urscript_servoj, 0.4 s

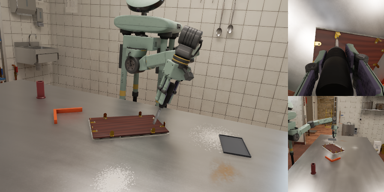R joints -73 106 82 66 62 103 -48, 711 318 161, 3 -27 -96, 76 -62 19, 34. Torso joints 543. Base. Camera 1494 492 403, -91 -30 -29, -34 94 8
servoj([-1.2759, 1.8581, 1.4395, 1.1455, 1.0785, 1.7935, -0.8411])
rq_move(184)
set_torso([0.543])
set_base([0.000, 0.000, 0.0000])

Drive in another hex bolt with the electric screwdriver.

servoj([-1.2430, 1.9363, 1.4969, 1.3092, 1.1767, 1.7408, -0.9828])
rq_move(254)
set_base([0.000, 0.000, -0.0001])
